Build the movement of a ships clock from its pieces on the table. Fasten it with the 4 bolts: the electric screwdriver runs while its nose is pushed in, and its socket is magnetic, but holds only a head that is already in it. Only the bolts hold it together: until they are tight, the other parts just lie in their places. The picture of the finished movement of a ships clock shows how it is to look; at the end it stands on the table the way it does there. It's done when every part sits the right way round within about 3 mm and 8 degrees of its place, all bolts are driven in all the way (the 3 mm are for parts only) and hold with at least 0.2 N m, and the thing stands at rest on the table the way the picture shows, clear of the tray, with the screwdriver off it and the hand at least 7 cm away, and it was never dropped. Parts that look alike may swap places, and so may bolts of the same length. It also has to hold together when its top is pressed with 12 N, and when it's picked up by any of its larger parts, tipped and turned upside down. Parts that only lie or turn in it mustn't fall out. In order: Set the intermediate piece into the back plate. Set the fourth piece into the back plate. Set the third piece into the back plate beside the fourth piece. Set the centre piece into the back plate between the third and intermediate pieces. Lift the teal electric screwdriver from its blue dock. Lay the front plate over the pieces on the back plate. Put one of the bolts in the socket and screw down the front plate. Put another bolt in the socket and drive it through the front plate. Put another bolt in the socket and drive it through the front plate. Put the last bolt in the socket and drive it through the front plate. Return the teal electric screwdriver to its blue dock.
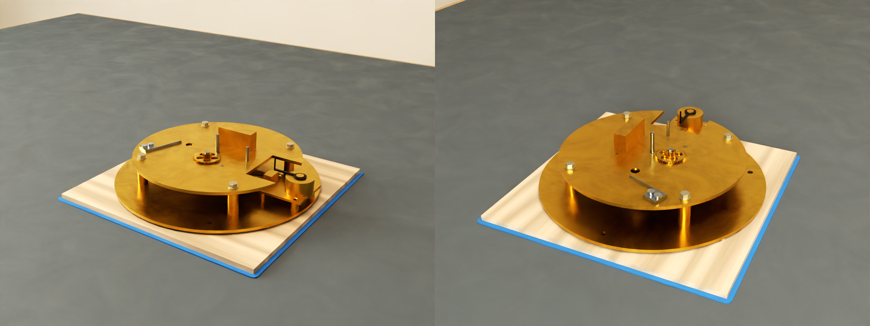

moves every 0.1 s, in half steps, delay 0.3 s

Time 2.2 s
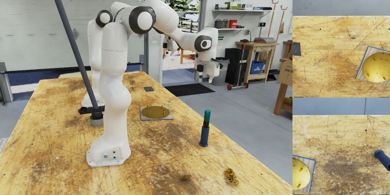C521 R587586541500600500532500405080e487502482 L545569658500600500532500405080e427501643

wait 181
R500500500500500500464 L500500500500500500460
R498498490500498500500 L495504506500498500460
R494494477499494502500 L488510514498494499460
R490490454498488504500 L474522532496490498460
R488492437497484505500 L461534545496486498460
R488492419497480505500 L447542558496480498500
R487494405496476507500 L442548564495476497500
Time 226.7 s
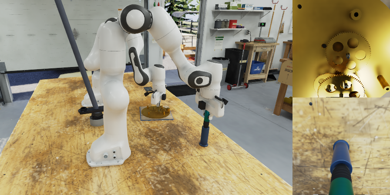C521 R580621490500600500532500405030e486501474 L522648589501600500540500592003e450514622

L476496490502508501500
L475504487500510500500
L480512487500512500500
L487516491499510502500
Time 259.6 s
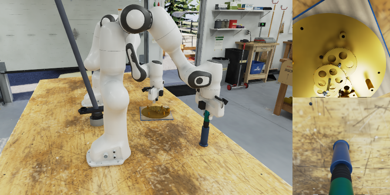C521 R580621490500600500532500405030e486501474 L517643597499600502537499593034e444508627

L492502606500466500500
L484502604500464500500
L477502603500464500500
L474502601500464500500
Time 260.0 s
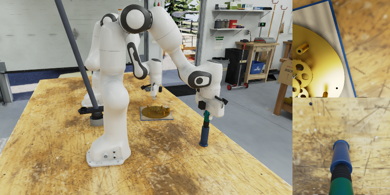C521 R580621490500600500532500405030e486501474 L515643619499600501513499599034e441506633

L471500602500464500500
L464500599502466501500
L461500595502466501500
L460502594502464501500
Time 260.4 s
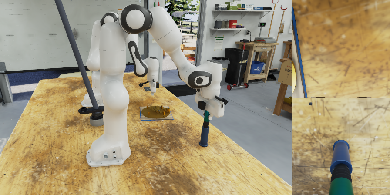C521 R580621490500600500532500405030e486501474 L510644641499600500486500599034e438505639

L458502593500464500500
L454500589500464500500
L449498584502464501500
L446500582502464501500
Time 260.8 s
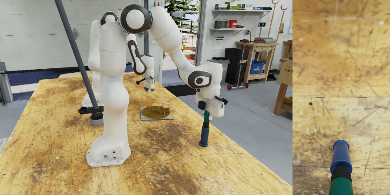C521 R580621490500600500532500405030e486501474 L501644661499600500460500592034e434503644

L444502581501464498500
L442504580500464500500
L440502579502464501500
L434504578502464501500
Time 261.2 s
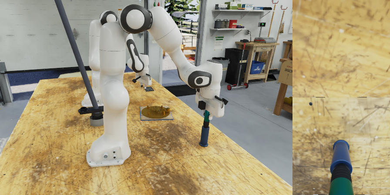C521 R580621490500600500532500405030e486501474 L490644679499600499437500578034e430502649

L428504577500464500500
L425506574500462500500
L423506570502462501500
L420504566502462501500
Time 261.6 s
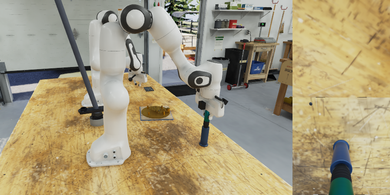C521 R580621490500600500532500405030e486501474 L476644696499600499418500558034e426502654

L416500565502462501500
L417500560502462501500
L417502556500462500500e493502512
L417502551500460500500
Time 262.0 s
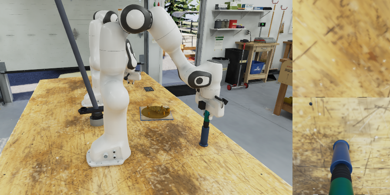C521 R580621490500600500532500405030e486501474 L459645710500600499405500532034e422502658

L413500549502460501500
L408500547502460501500
R499500502 L405500543502460501500
L404500536499458502500
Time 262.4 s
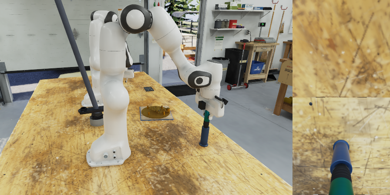C521 R580621490500600500532500405030e486501474 L440645722501600499400501503034e420502660

L405502529499456502500
L408508524502460501500
L417514520502464501500
L435520516501472503500
